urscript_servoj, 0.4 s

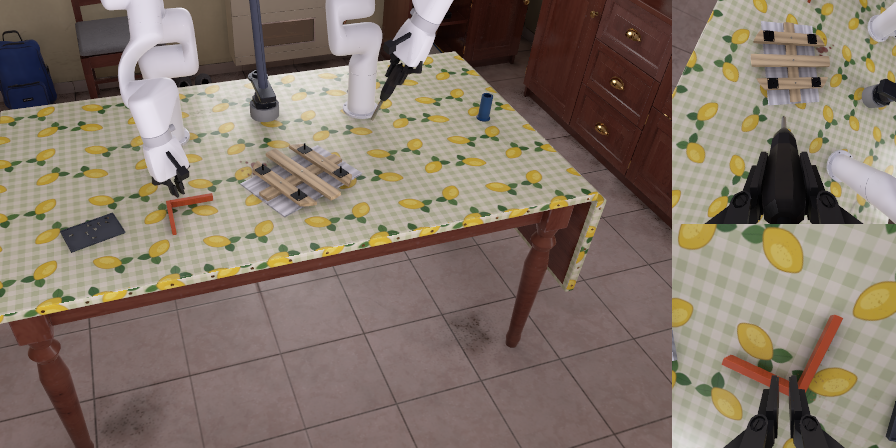R joints -1 -4 -6 150 20 31 -45, 444 -353 848, 11 17 -98, 38 -92 -11, 10. L joints 0 -22 -9 125 19 85 -78, 400 299 1079, -8 -38 -92, -92 -33 22, 31. Camera 1942 -414 1961, -72 25 -65, 31 95 3
servoj([-0.0203, -0.0777, -0.0965, 2.6118, 0.3419, 0.5397, -0.7879]) # right
rq_move(226) # right
servoj([0.0084, -0.3897, -0.1486, 2.1840, 0.3272, 1.4797, -1.3614]) # left
rq_move(167) # left

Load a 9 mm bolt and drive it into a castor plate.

servoj([-0.1290, 0.0234, -0.2520, 2.5042, 0.4335, 0.6077, -1.4292]) # right
servoj([0.0085, -0.3902, -0.1487, 2.1819, 0.3270, 1.4814, -1.3621]) # left
rq_move(255) # left
